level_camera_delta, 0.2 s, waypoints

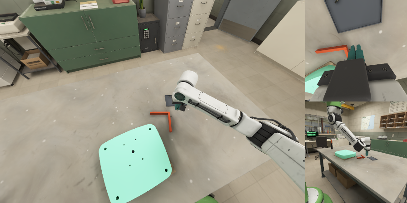R 154 558 334, -1 100 0, 100 1 2, 6. Base. Head -20 56. Camera 1385, 0 83 56, 100 0 0

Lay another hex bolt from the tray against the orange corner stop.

R497500488500536500494 B500500500
